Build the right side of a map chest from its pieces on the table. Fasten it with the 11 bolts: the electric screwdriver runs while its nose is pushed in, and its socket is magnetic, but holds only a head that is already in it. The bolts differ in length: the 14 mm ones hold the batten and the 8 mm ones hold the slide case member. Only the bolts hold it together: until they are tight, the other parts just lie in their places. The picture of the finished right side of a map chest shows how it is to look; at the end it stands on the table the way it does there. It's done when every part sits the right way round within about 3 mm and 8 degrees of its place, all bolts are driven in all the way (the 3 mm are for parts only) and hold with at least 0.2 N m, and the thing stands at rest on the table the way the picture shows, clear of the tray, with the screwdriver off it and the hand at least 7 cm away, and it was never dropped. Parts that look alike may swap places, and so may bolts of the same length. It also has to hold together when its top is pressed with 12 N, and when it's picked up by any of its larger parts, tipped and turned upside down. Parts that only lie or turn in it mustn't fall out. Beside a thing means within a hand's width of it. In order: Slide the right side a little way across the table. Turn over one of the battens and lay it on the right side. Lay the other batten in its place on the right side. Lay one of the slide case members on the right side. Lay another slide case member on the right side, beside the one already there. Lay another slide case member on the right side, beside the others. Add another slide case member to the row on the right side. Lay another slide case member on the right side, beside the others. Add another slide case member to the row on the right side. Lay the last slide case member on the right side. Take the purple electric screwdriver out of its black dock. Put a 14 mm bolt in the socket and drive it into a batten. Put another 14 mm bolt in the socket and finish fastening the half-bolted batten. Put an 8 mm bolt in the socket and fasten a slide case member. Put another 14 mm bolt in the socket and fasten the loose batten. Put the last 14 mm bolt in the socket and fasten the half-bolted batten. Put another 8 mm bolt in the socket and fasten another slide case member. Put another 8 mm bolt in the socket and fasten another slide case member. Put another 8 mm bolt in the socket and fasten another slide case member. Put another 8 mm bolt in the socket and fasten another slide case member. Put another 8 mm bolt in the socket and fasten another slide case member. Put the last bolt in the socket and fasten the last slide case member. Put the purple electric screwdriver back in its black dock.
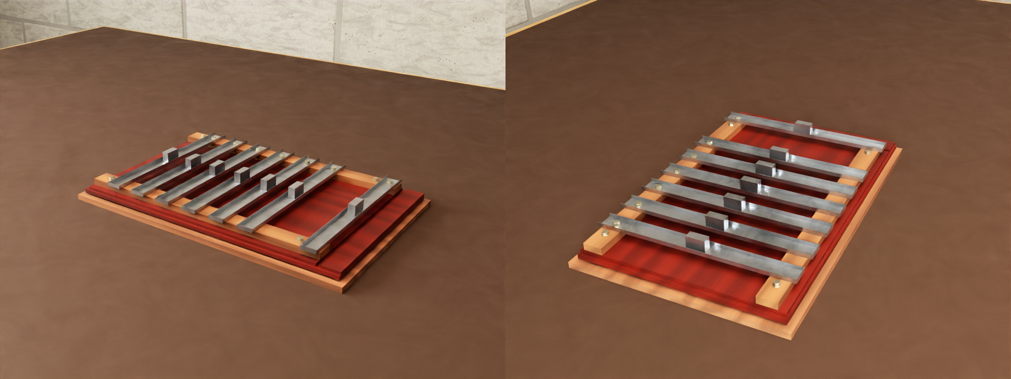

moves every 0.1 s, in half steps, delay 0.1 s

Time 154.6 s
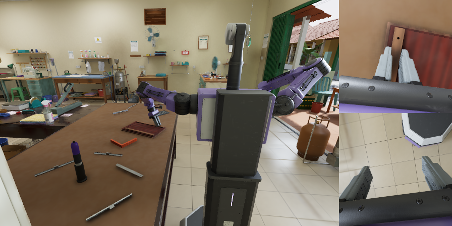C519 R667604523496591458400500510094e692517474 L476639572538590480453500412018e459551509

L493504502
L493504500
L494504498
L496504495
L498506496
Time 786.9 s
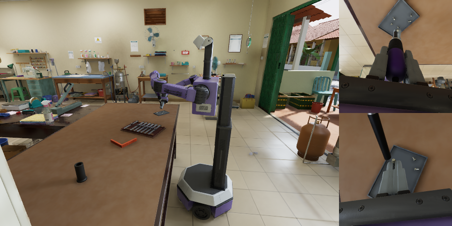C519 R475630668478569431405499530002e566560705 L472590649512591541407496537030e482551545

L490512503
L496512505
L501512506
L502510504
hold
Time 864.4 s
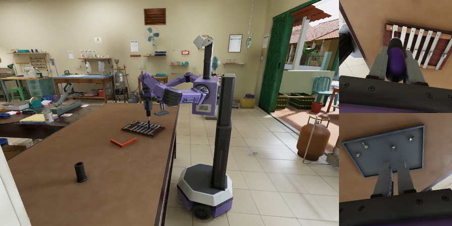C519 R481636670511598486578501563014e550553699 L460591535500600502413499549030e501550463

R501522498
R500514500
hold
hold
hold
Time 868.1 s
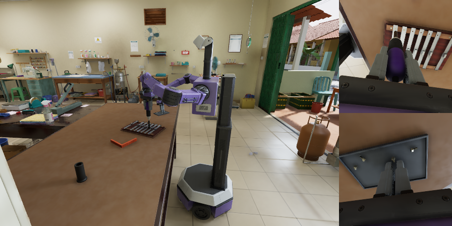C519 R480643671510598484580501560008e549557698 L460591535500600502413499549030e501550463

R502506501
R500500500
hold
hold
hold
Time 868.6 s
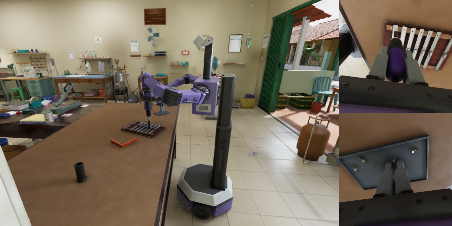C519 R480643671510598485580501560008e549557698 L460591535500600502413499549030e501550463

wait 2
R500500500500500500503
R500500500500500500503
R502500501500500500496
R500500503
R499500504
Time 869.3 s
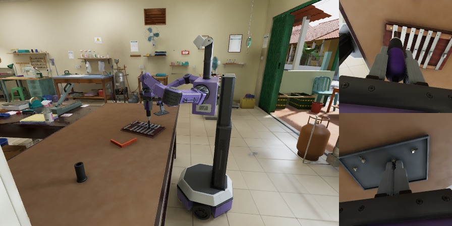C519 R480643671510598485580501560004e549557698 L460591535500600502413499549030e501550463

R496500505
R498498503500500500495
hold
hold
hold
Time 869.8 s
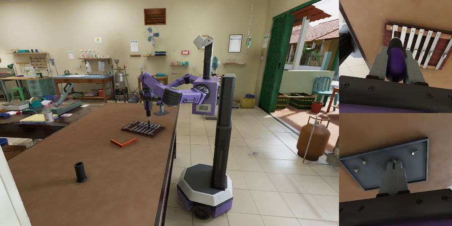C519 R479643672510598484580501560002e548557698 L460591535500600501413499549030e501550463

hold
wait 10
R500494500 L503496512
R500484500 L504494528503500500500
R499470502502492501500 L509490562507498498500
R499462502504484505500 L513488592511496496500
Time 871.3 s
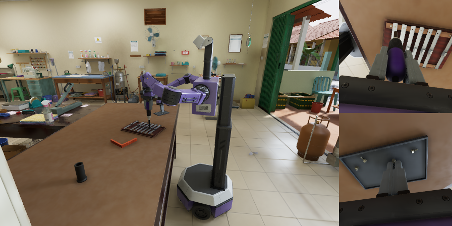C519 R479642672510598485580501560002e549556698 L460591538500600502413499548030e500550464

R498462503509466512500 L517486623512496494500
R498470503514450515500 L519486640515496494500e440474580
R496480505517432520500 L522484650515496494500
R495488504516422525500 L523486652518496493500
R493494502515418529500 L523486652518494493500e451484601
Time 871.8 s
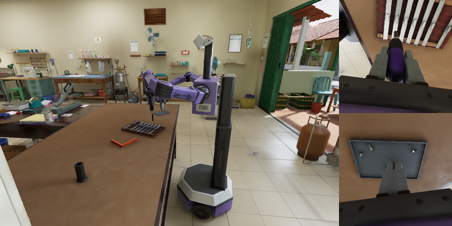C519 R479635673504600495557502582002e551551699 L464588564504599511411499546030e490544477

R492492501513416532500 L523486652518494493500
R491492498509416534500 L520488653516494495500
R490490497505416534500 L518490652516494495500e468496609
R491492496499416534500 L517494650516496495500
R492492494495416534500 L517494650518496493500
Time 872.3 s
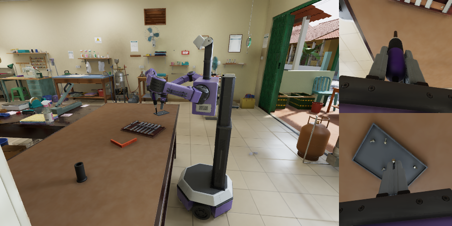C519 R477634673481598498498502600002e559551702 L467586596508597522409498542030e481541500

R494492491490416533500 L515494652519494494500e488510616
R496492489487416533500 L517494653519494494500
R497492488484416531500 L517494653518494496500
R497490488480416530500 L515492649516494495500e512514620
R500490487476416525500 L514498634515494496500
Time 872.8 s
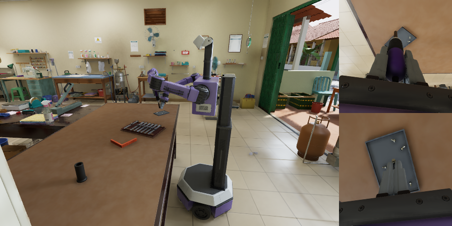C519 R475632671467591474440501580002e570555706 L470586628511593534408497539030e478542524

R501490488473418522500 L513506612514496495500
R504490488476426519500 L511516581
R504492488478438516500 L507520553508498499500
R504492491484456511500 L504518528
R505496494491472506500 L502514514
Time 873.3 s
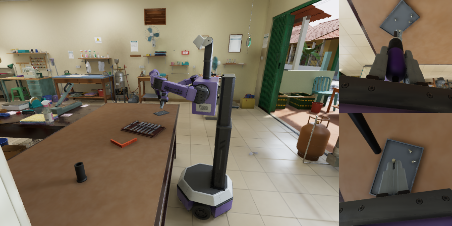C519 R475631669477579443407500538002e568560706 L473588648513590541407497536030e482545543

hold
L502502501500500500500
hold
hold
hold
L498498499
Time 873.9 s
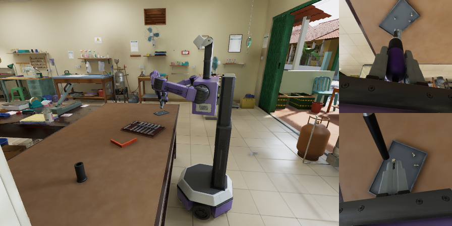C519 R476630669481577439405500530002e566561705 L473590649512590541407496536030e482546545

hold
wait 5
L498500499
L494508501
L490514503
L491518506e500520510
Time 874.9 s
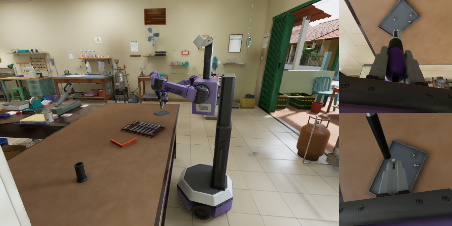C519 R476630669481577439405500530002e566561705 L472591649512590541407496536030e482547545

L492516507
R500498500 L497514508
L501510506
L503506502
L502504501
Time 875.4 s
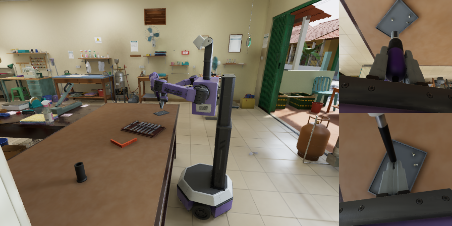C519 R476631669481577440405500530002e566561705 L471594651512590541407496536030e482550546

hold
hold
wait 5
L499500502
L496500502
hold
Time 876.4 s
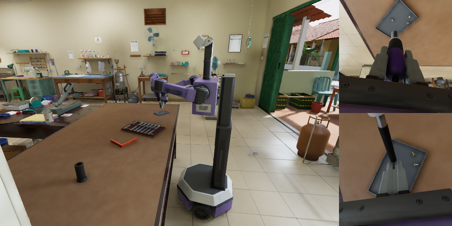C519 R476631669481578440405500530002e566561705 L471594651513590541407497536030e482550547

hold
L499502502
L502502501
L503502500
L504502501
hold
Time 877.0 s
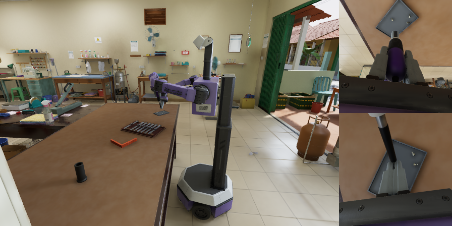C519 R476631669481578440405500530002e566561705 L471594651513590541407497536030e482550547

hold
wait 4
L500500500
L499500502
L497500500
L496500502
